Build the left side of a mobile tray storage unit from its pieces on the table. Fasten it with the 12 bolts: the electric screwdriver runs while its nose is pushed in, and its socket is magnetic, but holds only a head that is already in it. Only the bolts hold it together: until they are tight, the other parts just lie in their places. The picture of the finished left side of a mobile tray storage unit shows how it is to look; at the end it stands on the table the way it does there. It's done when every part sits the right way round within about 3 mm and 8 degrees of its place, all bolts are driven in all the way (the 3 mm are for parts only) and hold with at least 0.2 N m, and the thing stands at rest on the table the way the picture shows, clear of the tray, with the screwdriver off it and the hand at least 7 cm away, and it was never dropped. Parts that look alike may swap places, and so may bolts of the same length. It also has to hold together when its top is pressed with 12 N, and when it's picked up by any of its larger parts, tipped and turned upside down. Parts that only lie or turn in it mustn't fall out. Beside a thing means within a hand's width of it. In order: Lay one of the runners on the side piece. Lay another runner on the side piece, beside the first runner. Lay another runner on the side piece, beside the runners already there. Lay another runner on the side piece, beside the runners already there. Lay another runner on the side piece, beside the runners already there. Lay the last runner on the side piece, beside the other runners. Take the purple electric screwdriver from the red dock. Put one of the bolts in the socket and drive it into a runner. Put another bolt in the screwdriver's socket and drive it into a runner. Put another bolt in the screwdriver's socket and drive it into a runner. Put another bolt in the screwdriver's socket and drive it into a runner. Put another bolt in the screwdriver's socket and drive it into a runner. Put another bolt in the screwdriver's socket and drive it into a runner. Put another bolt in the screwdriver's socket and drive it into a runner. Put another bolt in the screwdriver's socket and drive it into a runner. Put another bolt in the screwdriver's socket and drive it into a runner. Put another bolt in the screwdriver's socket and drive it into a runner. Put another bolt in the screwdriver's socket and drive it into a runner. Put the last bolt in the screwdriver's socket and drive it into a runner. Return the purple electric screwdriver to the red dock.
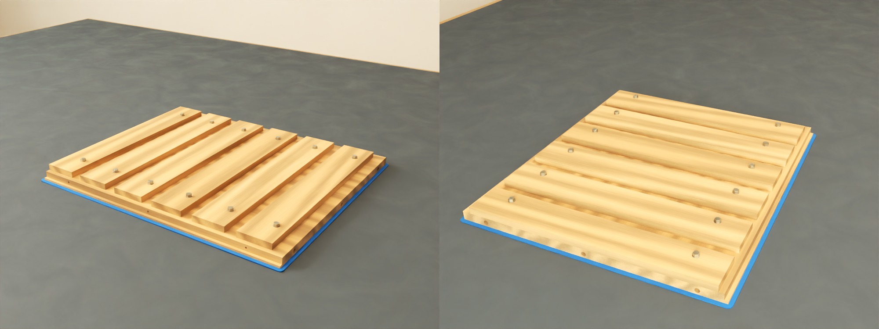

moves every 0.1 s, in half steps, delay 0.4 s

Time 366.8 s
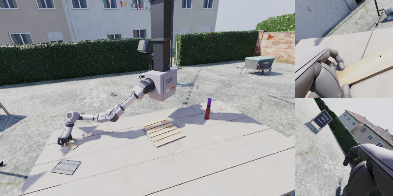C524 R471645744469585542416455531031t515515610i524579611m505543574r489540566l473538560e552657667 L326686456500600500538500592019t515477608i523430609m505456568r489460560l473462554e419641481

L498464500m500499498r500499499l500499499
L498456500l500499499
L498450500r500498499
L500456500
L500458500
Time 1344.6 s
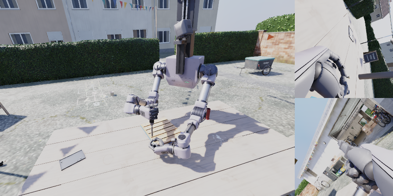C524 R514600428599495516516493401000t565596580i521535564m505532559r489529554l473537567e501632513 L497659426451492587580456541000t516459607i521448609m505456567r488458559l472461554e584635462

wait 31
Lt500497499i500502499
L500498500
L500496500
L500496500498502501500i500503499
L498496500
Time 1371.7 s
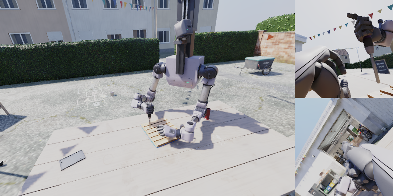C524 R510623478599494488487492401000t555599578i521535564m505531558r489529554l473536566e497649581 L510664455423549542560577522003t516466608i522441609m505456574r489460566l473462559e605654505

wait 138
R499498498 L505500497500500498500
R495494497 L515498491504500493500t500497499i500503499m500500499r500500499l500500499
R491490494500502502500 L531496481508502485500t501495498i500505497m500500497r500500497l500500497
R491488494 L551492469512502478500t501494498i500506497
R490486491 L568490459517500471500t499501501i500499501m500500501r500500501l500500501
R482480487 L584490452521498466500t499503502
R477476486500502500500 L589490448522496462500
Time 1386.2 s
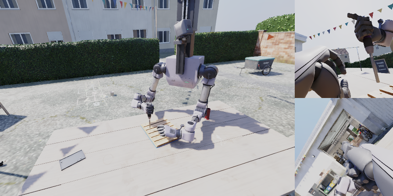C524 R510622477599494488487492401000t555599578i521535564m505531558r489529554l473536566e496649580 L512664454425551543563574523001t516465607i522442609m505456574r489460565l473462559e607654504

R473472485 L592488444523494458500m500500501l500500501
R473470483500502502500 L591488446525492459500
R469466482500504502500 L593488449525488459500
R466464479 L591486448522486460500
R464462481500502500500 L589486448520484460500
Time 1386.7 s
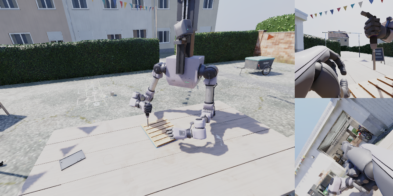C524 R504617474599494486486492401000t555599578i521535564m505531558r489529554l473536566e490647578 L534662441443564552582544536000t515465608i522442609m505456574r489460566l473462559e625653491

R464462481500502500500 L590488444520482460500
R465462481500504500500 L592490444518480459500
R465462481 L595490447518476459500
R467464482500504502500 L592488451515474463500
R465464481 L594490453513472462500
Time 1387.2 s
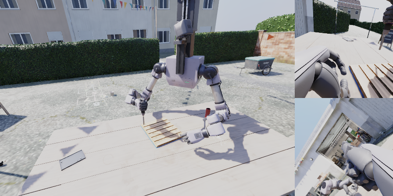C524 R496607469599494484484492402000t555599578i521535564m505531558r489529554l473536566e481643573 L558659427461571559585504552001t515465608i522442609m505457574r489460566l473463559e646643475

R465464481500504500500 L596490451513470462500
R465464481 L595490449511468464500
R463462483500502500500 L595488447509466463500
R465462483500502502500 L595488449507464465500
R465464483500504502500 L596490451504464466500
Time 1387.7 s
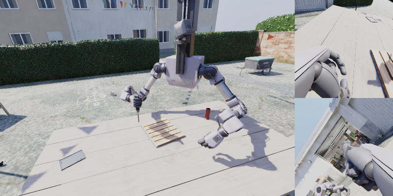C524 R487599465598495481481492402000t555599578i521535564m505531558r489529554l473536566e473639567 L581656415471574560568472567001t515465608i522442609m505457574r489460566l473463559e665626465

R465464481 L601490450502462466500
R466464479500504500500 L600490452502460466500
R466464479 L596490451500458467500
R465466481500504500500 L597488450495458470500
R463464483 L597484448493458469500
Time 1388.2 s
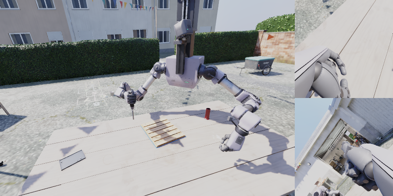C524 R477589460598495479478492403000t555599578i521535564m505531558r489529554l473536566e466633560 L609653400476579556527450582001t515465608i522442609m505457574r489460566l473463559e677608460

R463464483500504502500 L599482450491458471500
R463464483 L594484453488456472500
R469468484 L596486453484456471500
R475472486500502500500 L596488453482456473500
R476472488 L591488454481456475500
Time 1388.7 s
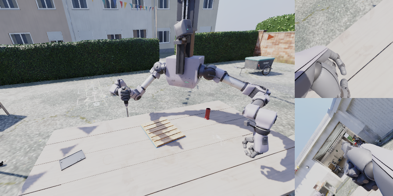C524 R469581456597494477476492403000t555599578i521535564m505531558r489529554l473536566e461627553 L632651388479586546485451586001t515465608i522442609m505457574r489460566l473463559e683593457

R478474488500502500500 L592490452479456474500
R483480492500502502500 L586494453477456476500
R489486493 L583496456475460477500
R491488494 L577496463476466480500
R493492494500502500500l500500497 L565496471480472483500
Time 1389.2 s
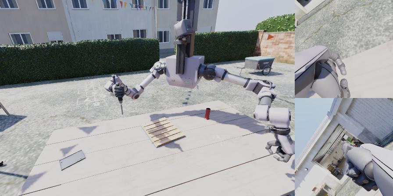C524 R461572452597494474474491404000t555599578i521535564m505531558r489529554l473536566e458622547 L659647372487597523439474575001t515465608i522442609m505457574r489460566l473463559e683591457

L542498479484480488500
R498498500 L523500489491488494500
L507502496497496497500
hold
hold
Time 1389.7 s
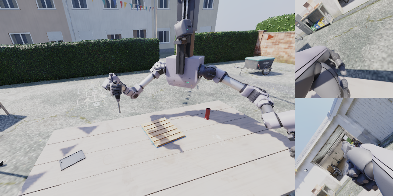C524 R458570450596494473473491404000t555599578i521535564m505531558r489529554l473536566e457620545 L677645363498600503418497557001t515465608i522442609m505457574r489460566l473463559e678602456

hold
L500500500
B500500499
B503502491
B508506476
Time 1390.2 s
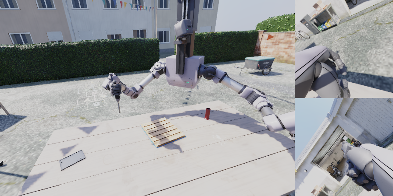C524 R458570450596494473473491404000t555599578i521535564m505531558r489529554l474536566e457620545 L679645362500600500416500555001t515465608i522442609m505457574r489460566l473463559e677603456

B513510460
B518513446
B522515436
B524516429
B524516427
B525516426
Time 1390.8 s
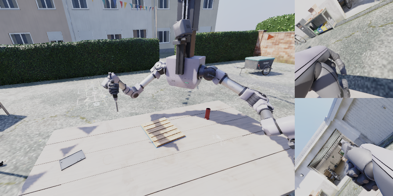C524 R450570457593494463463491408000t555599578i521535563m505531558r489529554l474536566e458620551 L660645346500600500422500563001t515465608i522442609m505457574r489460566l473463559e668603440

B523515432
B519513442
B515511452
B511507467
B506504483
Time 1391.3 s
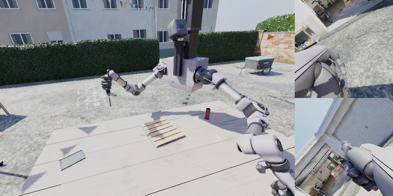C524 R430570477580494441441491420000t555599578i521535563m505531558r489529554l474536566e463620566 L605645316500600500441500581001t515465608i522442609m505457574r489460566l473463559e637604405

B502503491
B502506484
B505511468
B509517452
B512521440
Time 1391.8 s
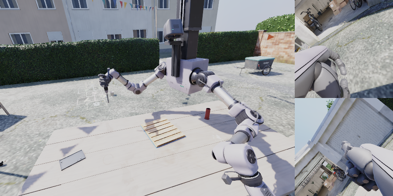C524 R424570487574494433432491427000t555599578i521535563m505531558r489529554l474536566e466620572 L580645308500600500450500587001t515465608i522442609m505457574r489460566l473463559e622604393

B513524431
B514525426
B514526425
B514525429
B512523434
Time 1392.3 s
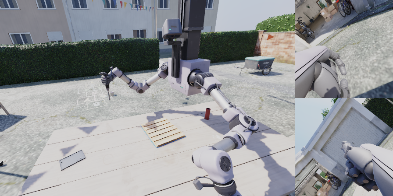C524 R421570506558494419419491442000t555599578i521535563m505531558r489529554l474536566e477620579 L538645299500600500468500595001t515465608i522442609m505457574r489460566l473463559e600603377

B510518445
B508514458
B505509473
B502504488
B500504490
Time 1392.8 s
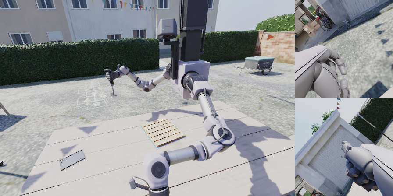C524 R421570528538494408408491463000t555599578i521535563m505531558r489529554l474536566e494620587 L487645299500600500491500600001t515465608i522442609m505457574r489460566l473463559e563604360

B499508480
B500514462
B500519448
B500524438
B500527430
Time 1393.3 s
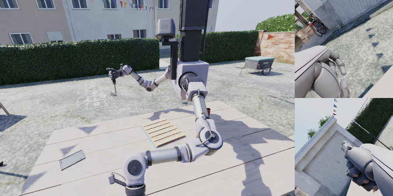C524 R423570534533494406406491468000t555599578i521535563m505532558r489529554l474536566e500620588 L476646302500600500497500600001t515465608i522442609m505457574r489460566l473463559e553603357

B501529426
B501529425
B501527430
B501524435
B500520447
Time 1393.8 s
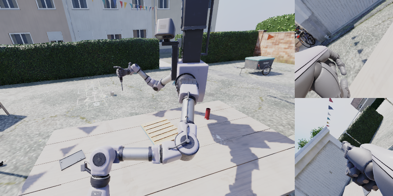C524 R437570554508494400401491493000t555599578i521535563m505532558r489529554l474536566e523620588 L431645317500600500522500597001t515465608i522442609m505457574r489460566l473463559e522604351

B500515461
B500509476
B500504489
B498504489
B495508476
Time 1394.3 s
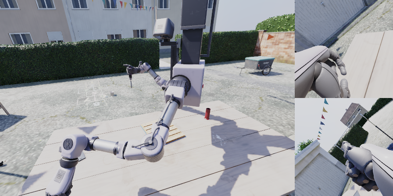C524 R452570568488494401401491512000t555599578i521535563m505532558r489529554l474536566e544620584 L399645336500600500541500591001t515465608i522442609m505457574r489460566l473463559e493604353

B492514459
B490520445
B488523435
B487526429
B487527426
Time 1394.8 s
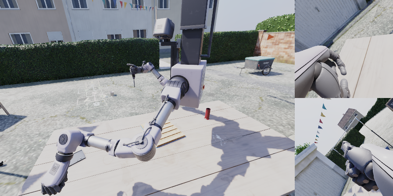C524 R462570573480494402403491521000t555599578i521535563m505532558r489529554l474536566e554620581 L388645347500600500549500587001t515465608i522442609m505457574r489460566l473463559e484603354

B487527427
B488524433
B489521441
B491517452
B494511468
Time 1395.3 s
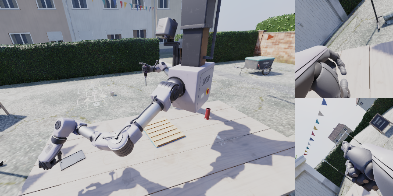C524 R491570580455494411411491545000t555599578i521535563m505532558r489529554l474536566e582620565 L362645380500600500569500572001t515465608i522442609m505457574r489460566l473463559e458604363

B497505483
hold
hold
hold
hold
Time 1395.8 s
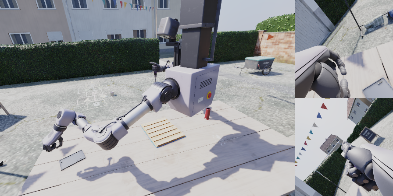C524 R507570581444494417418491556000t555599578i521535563m505532558r489529554l474536566e597620552 L353645399500600500578500562001t515465608i522442609m505457574r489460566l473463559e444604372

hold
hold
hold
hold
hold
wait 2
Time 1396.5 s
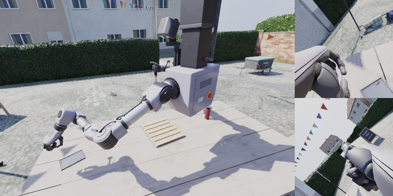C524 R506570581445494417417491556000t555599578i521535563m505532558r489529554l474536566e597620553 L354645399500600500578500563001t515465608i522442609m505457574r489460566l473463559e444603371

R500506500 L500506500
R500520500e500520500 L500520500e500520500
R500536500e500538502 L500538500e500538500
R500548500e498552501 L500550500e498552500
R500554500e500558502 L500556502e498558500
R500564500e500566502 L500564502e500566500
R500566500e499572504 L500566500e499568498
R500562500e497574505 L500564500e497568495
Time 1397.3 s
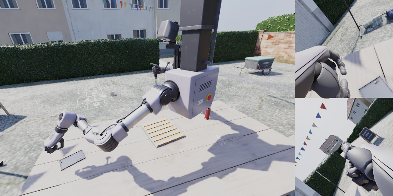C524 R506578581445494417418491556000t555599578i521535563m505532558r489529554l474536566e597627553 L353654399500600500578500563001t515465608i522442609m505457574r489460566l473463559e444610372

R500556502e494572509 L500558500e494564492
R501546502e493566511 L500548502e492556490
R502534500e493556511 L500534500e493544488
R502516500e493540511 L500518500e493528488
R500504500
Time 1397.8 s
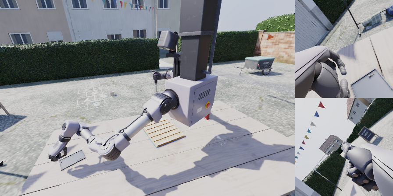C524 R506593581444494417418491556000t555599578i521535563m505532558r489529554l474536566e597641551 L354669399500600500578500562001t515465608i522442609m505457574r489460566l473463559e445626373

hold
hold
hold
hold
hold
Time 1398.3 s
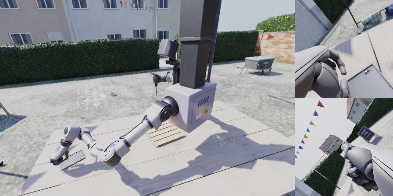C524 R506598581445494417417491556000t555599578i521535563m505532558r489529554l474536566e597648553 L353673399500600500578500563001t515465608i522442609m505457574r489460566l473463559e444631371

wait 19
L498500501
L493504504
L486512513500502500500
L478522521
L470530530500504500500
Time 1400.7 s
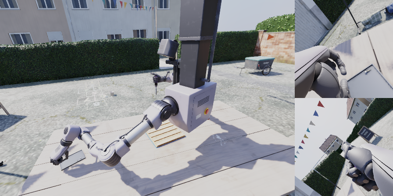C524 R506598581445494417417491556000t555599578i521535563m505532558r489529554l474536566e597648552 L354674399500600500578500563001t515465608i522442609m505457574r489460566l473463559e444632372

L468532531
L471530526
L482522516500502502500
R500500500 L492514506
L500508502
